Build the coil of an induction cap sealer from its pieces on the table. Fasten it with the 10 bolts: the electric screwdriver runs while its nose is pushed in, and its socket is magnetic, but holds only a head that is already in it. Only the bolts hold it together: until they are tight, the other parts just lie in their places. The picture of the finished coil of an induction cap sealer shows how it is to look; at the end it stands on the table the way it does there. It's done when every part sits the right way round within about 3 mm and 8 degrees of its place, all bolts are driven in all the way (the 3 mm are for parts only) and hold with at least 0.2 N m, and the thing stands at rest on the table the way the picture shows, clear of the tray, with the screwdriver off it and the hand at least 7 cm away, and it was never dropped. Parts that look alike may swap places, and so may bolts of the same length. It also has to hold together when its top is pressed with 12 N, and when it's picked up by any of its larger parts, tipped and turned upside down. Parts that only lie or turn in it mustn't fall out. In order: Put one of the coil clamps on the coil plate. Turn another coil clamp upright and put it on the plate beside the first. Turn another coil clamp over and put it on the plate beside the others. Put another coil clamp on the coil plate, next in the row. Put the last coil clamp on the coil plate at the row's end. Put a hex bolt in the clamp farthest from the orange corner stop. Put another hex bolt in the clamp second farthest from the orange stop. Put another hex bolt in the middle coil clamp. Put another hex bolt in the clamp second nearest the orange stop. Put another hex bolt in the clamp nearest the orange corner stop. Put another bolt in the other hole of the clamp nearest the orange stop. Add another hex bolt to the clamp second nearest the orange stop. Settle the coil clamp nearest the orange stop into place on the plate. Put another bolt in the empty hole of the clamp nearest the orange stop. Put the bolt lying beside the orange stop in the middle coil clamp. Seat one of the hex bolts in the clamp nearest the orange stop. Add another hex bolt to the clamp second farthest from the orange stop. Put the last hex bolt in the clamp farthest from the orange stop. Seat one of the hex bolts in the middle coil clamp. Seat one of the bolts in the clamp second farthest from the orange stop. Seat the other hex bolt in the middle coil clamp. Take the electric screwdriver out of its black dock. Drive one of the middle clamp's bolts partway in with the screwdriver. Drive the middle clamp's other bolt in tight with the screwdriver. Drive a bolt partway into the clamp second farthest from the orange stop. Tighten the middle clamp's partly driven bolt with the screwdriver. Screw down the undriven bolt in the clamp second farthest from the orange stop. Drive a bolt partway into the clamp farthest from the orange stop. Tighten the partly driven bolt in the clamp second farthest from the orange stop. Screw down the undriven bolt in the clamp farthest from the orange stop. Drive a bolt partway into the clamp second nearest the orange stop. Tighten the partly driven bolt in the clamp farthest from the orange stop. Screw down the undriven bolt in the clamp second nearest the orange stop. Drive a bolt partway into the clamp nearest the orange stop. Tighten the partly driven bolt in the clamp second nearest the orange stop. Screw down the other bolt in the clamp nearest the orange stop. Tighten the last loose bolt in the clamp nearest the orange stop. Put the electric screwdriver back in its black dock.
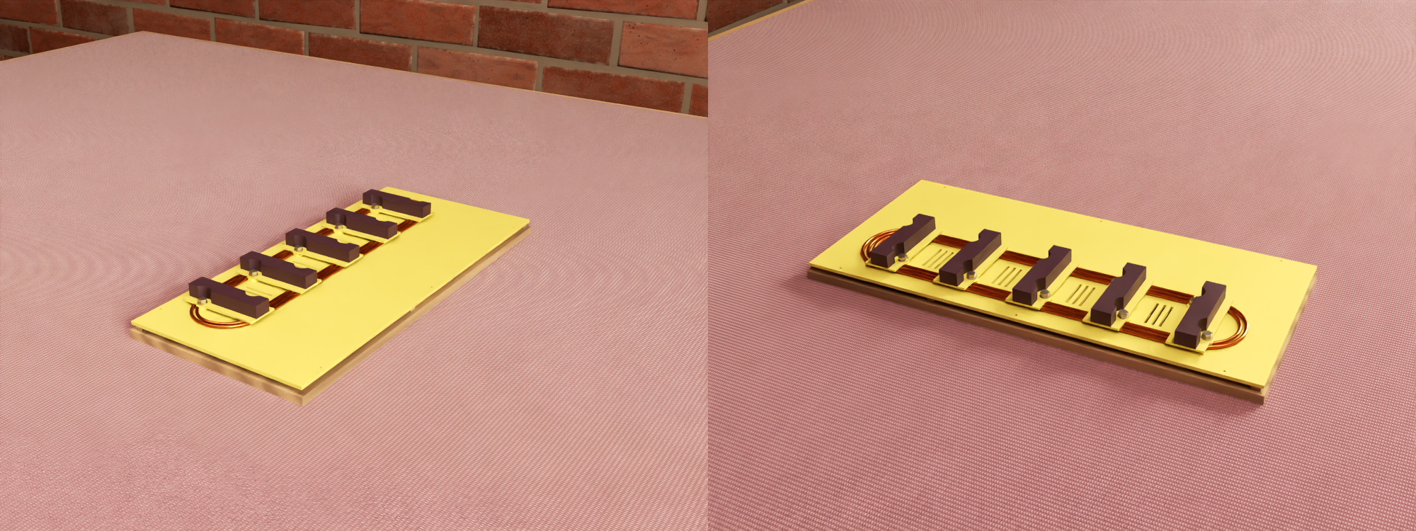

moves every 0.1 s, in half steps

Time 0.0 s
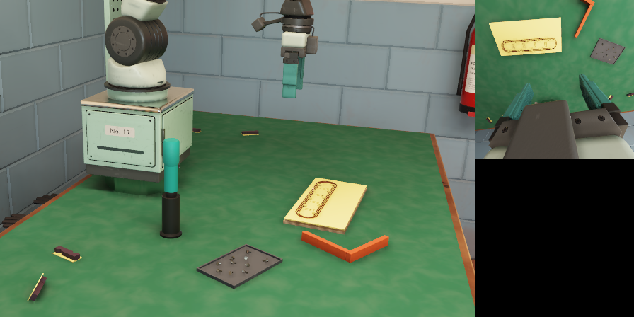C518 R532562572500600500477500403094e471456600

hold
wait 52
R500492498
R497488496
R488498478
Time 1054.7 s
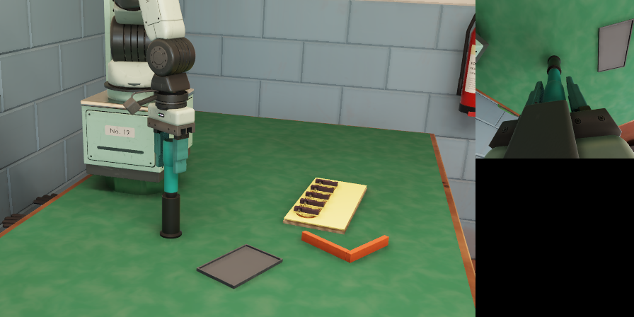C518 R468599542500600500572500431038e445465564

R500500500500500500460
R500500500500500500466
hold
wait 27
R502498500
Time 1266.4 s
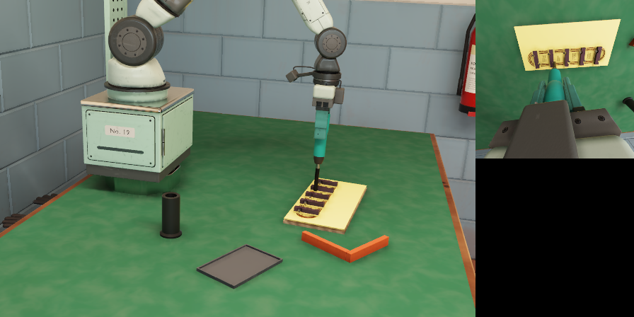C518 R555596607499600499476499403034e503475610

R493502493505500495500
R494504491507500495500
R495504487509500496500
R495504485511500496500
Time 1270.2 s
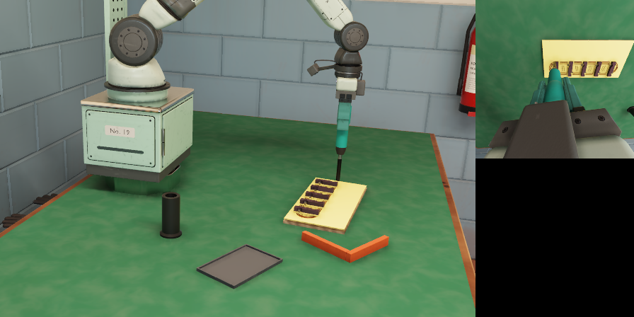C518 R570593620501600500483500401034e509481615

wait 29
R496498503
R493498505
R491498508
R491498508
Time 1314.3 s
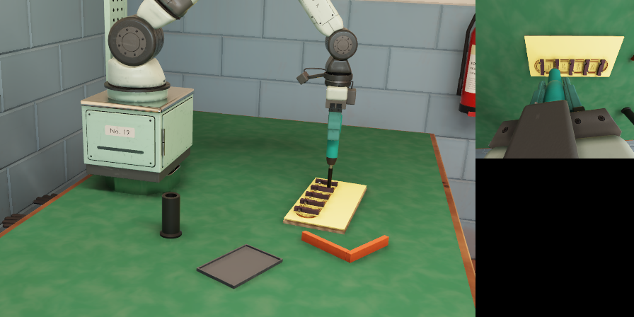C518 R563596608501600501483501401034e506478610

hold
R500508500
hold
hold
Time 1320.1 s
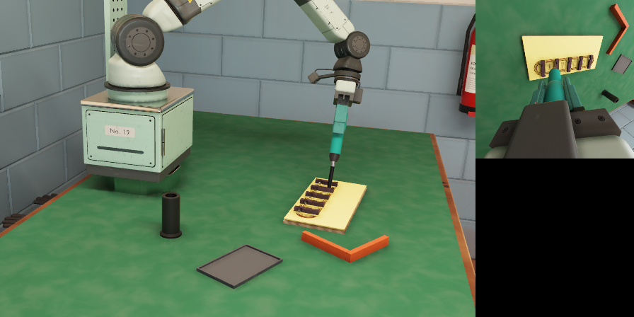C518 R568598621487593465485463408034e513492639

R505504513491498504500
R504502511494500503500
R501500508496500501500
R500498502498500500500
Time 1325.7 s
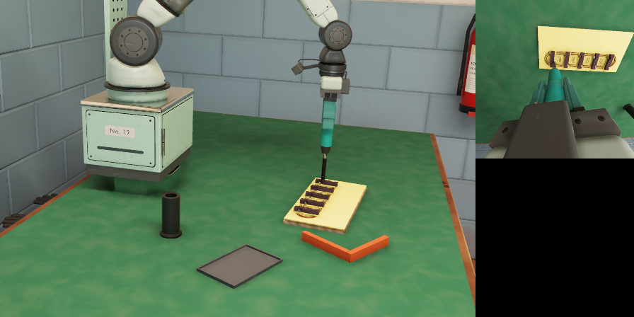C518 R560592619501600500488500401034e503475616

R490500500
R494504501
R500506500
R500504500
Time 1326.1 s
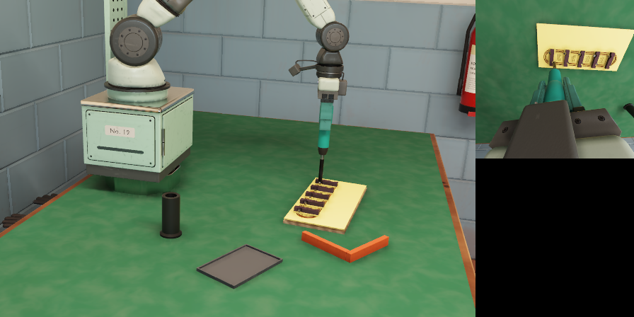C518 R559593619501600500488500401034e503475616

R500502500
hold
hold
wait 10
R500500500
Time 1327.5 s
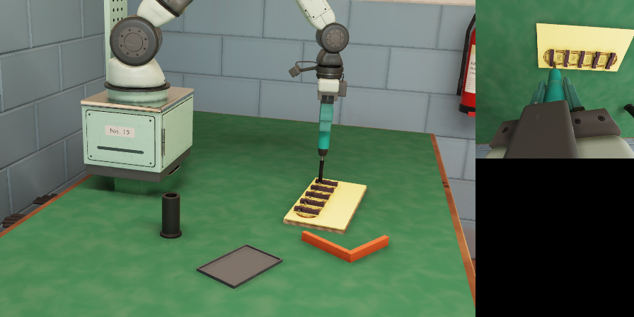C518 R559594619501600500488500401034e503475616

hold
hold
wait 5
R500500500
hold
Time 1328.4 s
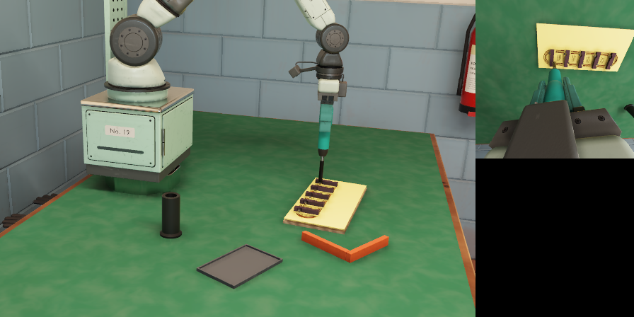C518 R559594619501600500488500401034e503475616

hold
hold
hold
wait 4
R500500498
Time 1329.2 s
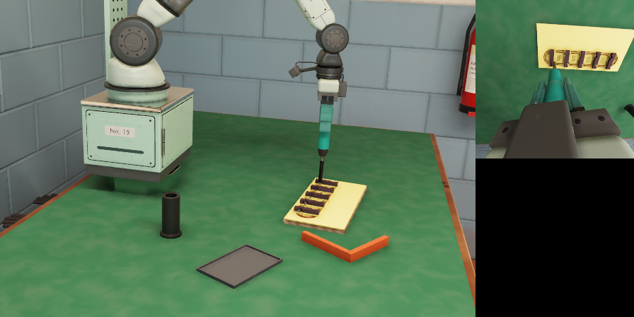C518 R559594619501600500488500401034e503475616

hold
hold
hold
hold
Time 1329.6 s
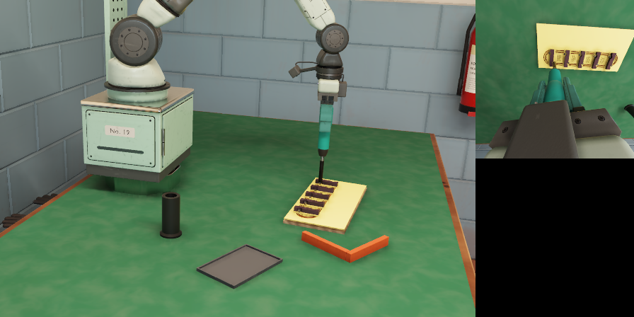C518 R559594619501600501488501401034e503475616

hold
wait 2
R500500498
R501500496
hold
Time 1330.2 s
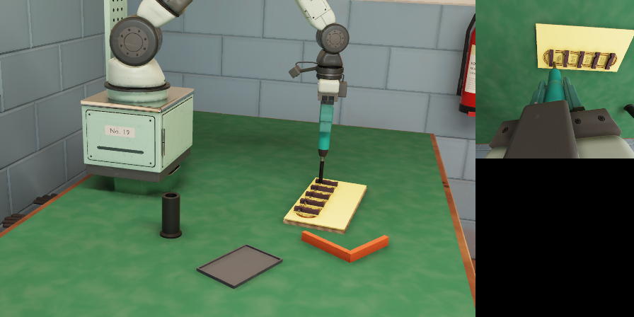C518 R559594618501600500488500401034e503475616

hold
hold
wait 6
R500498498
hold
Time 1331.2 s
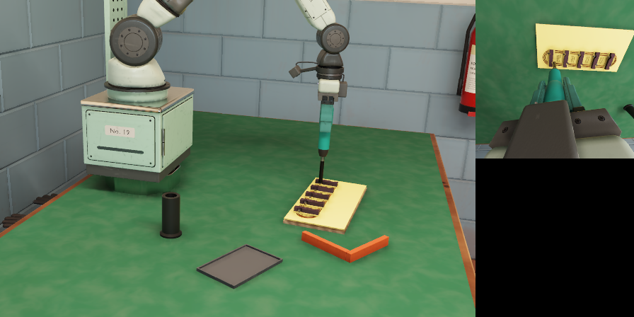C518 R559594618501600500488500401034e503475616

hold
hold
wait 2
R500500500
hold
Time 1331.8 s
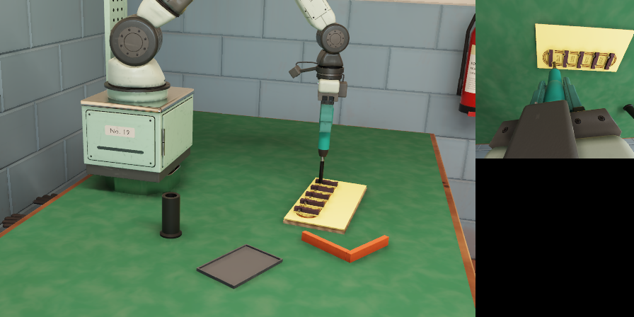C518 R559594618501600500488500401034e503475616

R500500498
hold
hold
hold
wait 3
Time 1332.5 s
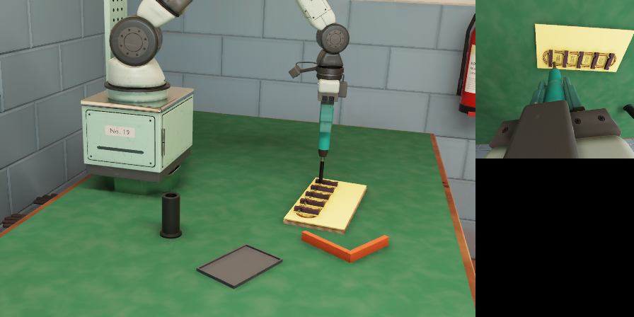C518 R559594618501600500488500401034e503475616

R500498500
R500494500
R500492500
R500492500
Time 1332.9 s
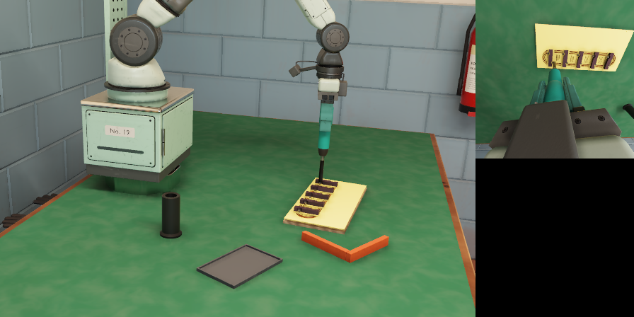C518 R559593618500600500488500401034e503475616

R500492500
hold
R502494500
R502494500
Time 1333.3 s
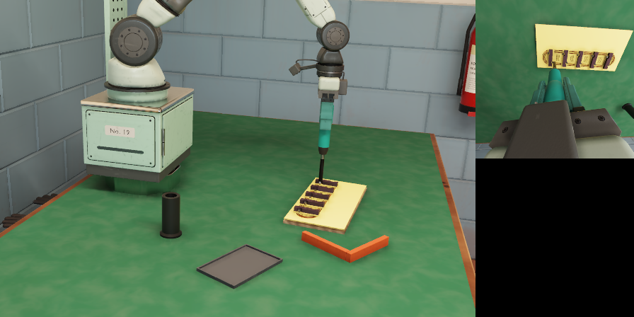C518 R559592618500600500488500401034e503474616

hold
hold
hold
hold
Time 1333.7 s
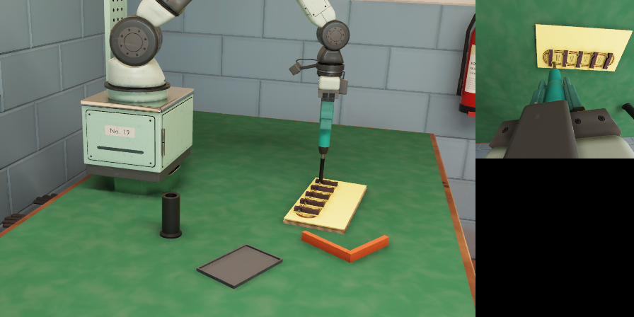C518 R559592618501600500488500401034e502474616

hold
hold
R506498501
R511498502
R513498504
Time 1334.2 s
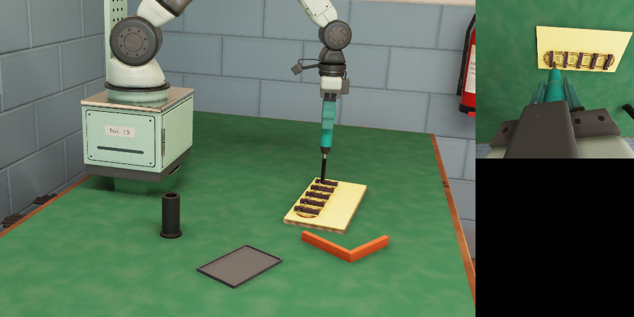C518 R560592618501600500488500401034e503475616

R513498504
R509498502
hold
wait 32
R496498501
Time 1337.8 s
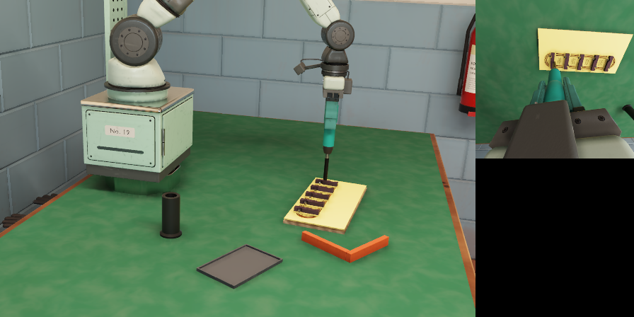C518 R562592618501600500488500401034e504476616

R492498499
R488498500
R486498501
R490500502
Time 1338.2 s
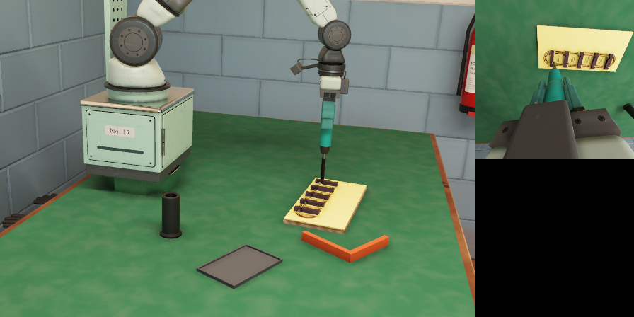C518 R559592619501600500488500401034e503475616

R496504501
R500506500
R500506500
hold
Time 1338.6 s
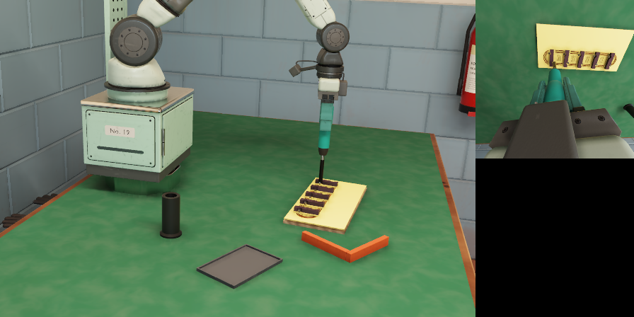C518 R559594619501600500488500401034e503475616

hold
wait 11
R500500500
R500502500
hold
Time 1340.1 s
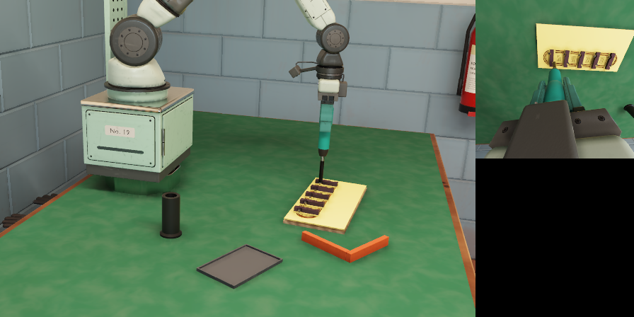C518 R559594619501600500488500401034e503475616

hold
hold
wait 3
R500500500
hold
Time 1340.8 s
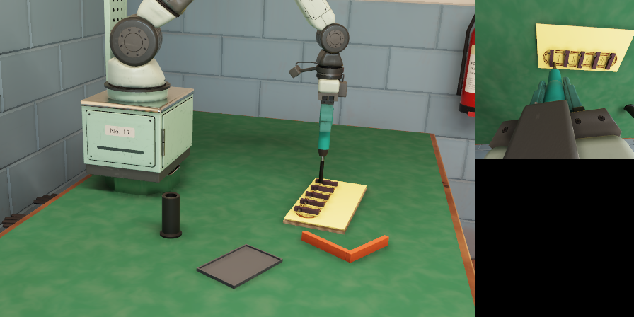C518 R559594619501600500488500401034e503475616

hold
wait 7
R502500498
hold
hold
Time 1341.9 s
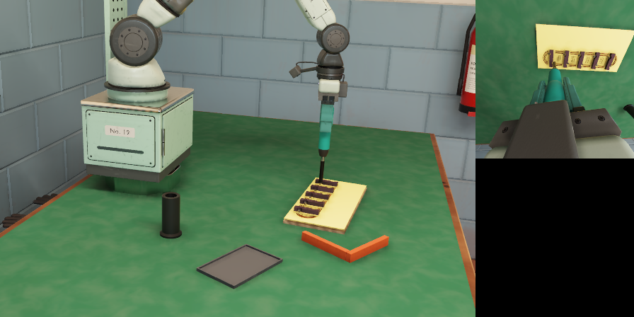C518 R559594618500600500488500401034e504475616

hold
hold
hold
hold
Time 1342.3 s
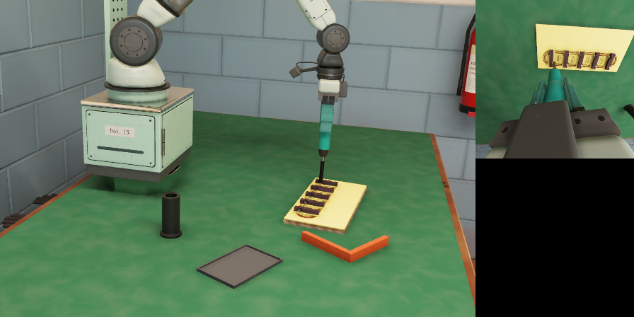C518 R559594618500600500488500401034e504475616

hold
R500500498
hold
hold
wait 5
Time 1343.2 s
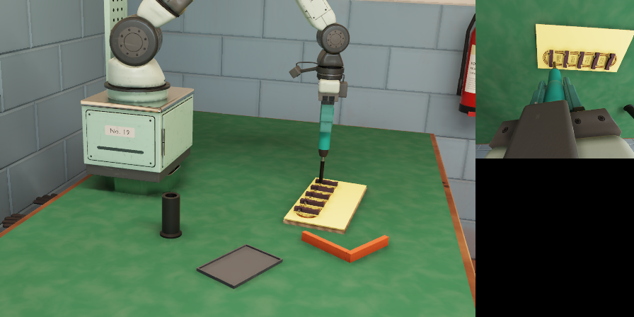C518 R559594618501600500488500401034e504475616

hold
R502500500
hold
hold
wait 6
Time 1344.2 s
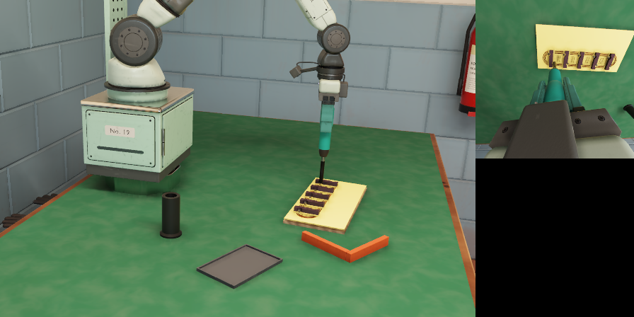C518 R559594618500600500488500401034e504476616

R500498498
hold
hold
hold
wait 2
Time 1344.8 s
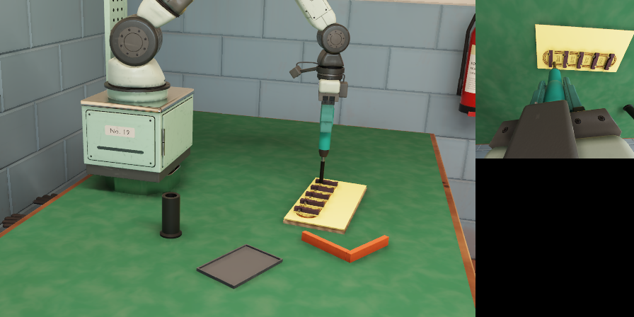C518 R559594618501600500488500401034e504475616

hold
hold
hold
R500496500
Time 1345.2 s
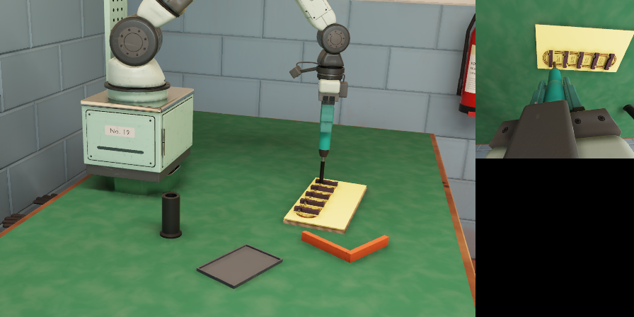C518 R559594618501600500488500401034e504475616

R500494500
R500494500
R500494500
hold
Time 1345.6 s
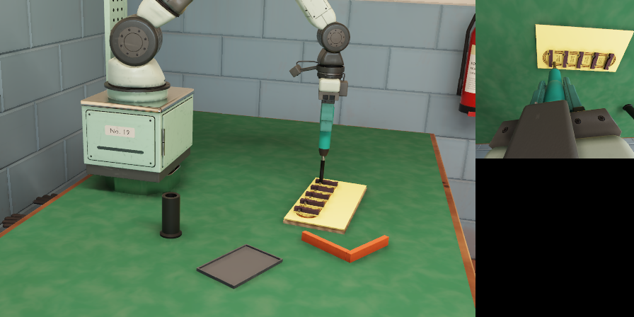C518 R559593618500600500488500401034e503475616

R502496500
R502494500
R500494500
hold
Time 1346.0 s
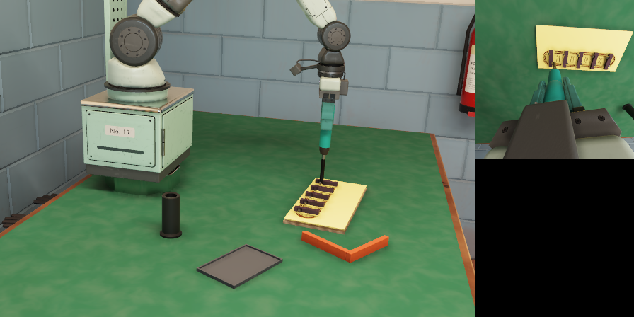C518 R559593618501600500488500401034e503475616

hold
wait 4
R502498500
R506498501
R511498502
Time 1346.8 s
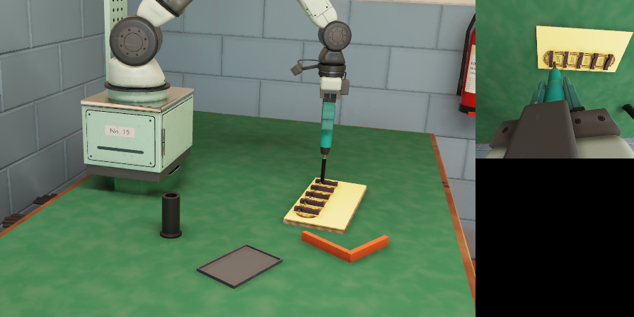C518 R560593618501600500488500401034e503475616

R513498502
R511498502
hold
hold
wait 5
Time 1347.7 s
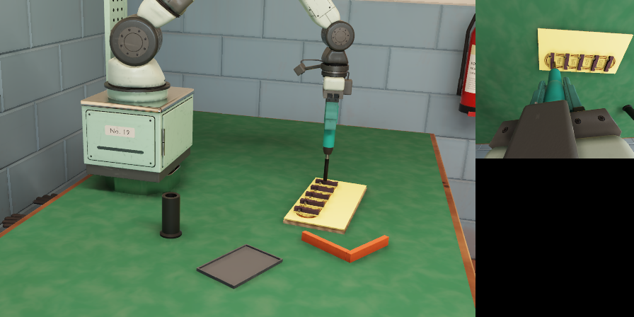C518 R562593618501600500488500401034e504476616

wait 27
R496498501
R491498504
R487498505
R487498505
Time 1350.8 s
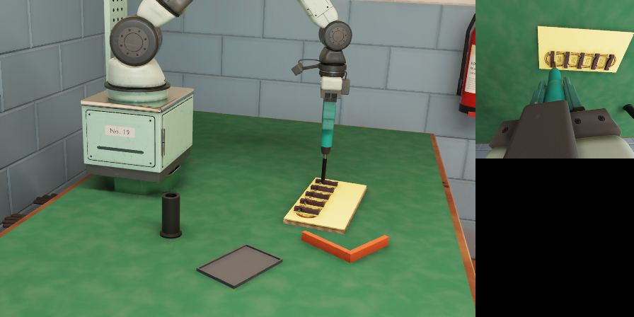C518 R560593619501600500488500401034e503475616

R490498502
hold
R500498500
hold
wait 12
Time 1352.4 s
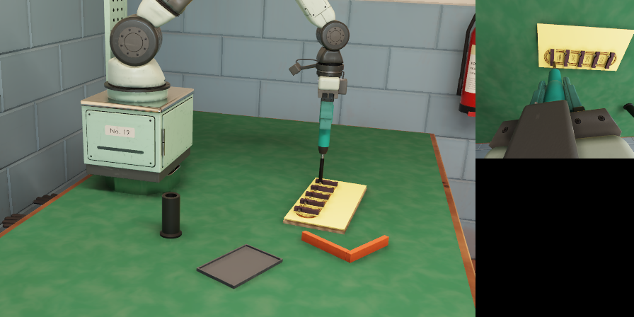C518 R559593619501600500488500401034e503475616

R500500498502500500500
R500502498
R500504498
R500502500
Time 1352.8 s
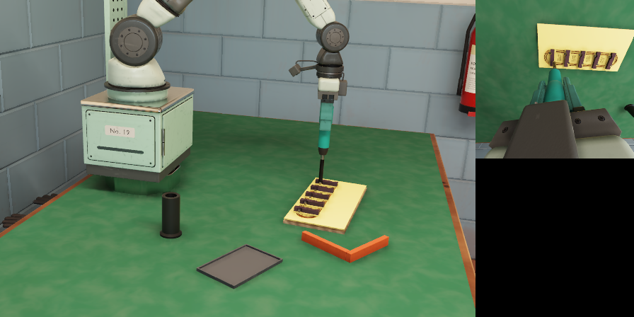C518 R559593619501600501488501401034e503475616

R500500500
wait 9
R500500500
hold
R500502500
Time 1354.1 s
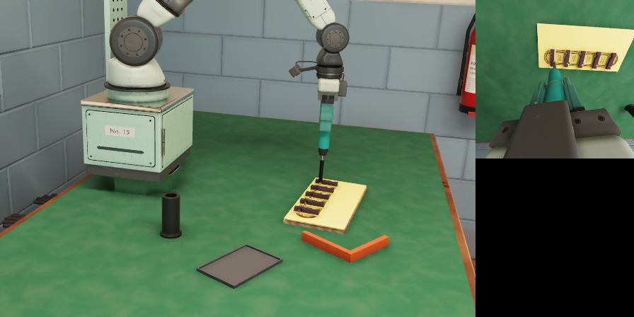C518 R559594619501600501488501401034e503475616

hold
R500500500
hold
R500500500
hold
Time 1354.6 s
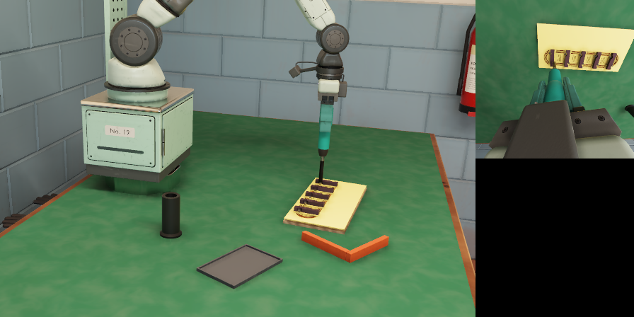C518 R559594619501600501488501401034e504475616

hold
hold
hold
hold
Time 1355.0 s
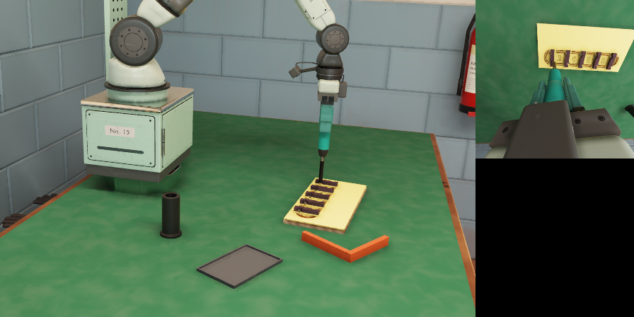C518 R559594619501600501488501401034e504475616

hold
hold
R500500500
R500504500
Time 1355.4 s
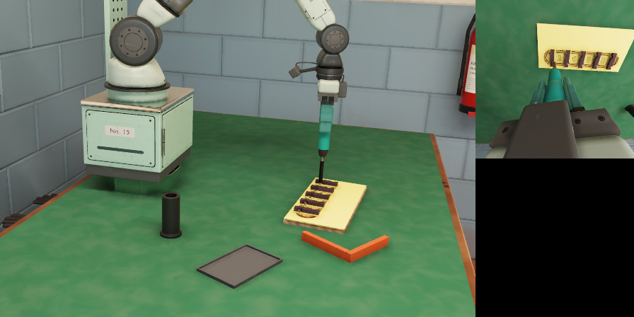C518 R559595619501600501488501401034e504475616

R500508500
R500508500
R500508500
hold
